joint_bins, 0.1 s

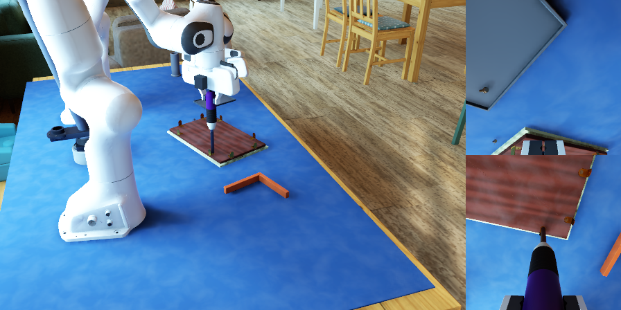R joints 26 -15 9 155 5 40 -2, 383 -134 208, -2 0 -100, 55 -84 -1, 31. L joints 24 19 -14 137 49 34 28, 533 252 83, -5 -34 -94, 87 -48 14, 2. Camera 60 -1442 758, 25 84 -49, 96 -29 -2

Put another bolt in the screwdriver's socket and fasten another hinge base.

128 128 128 128 128 128 128 1 127 126 130 131 137 131 134 0
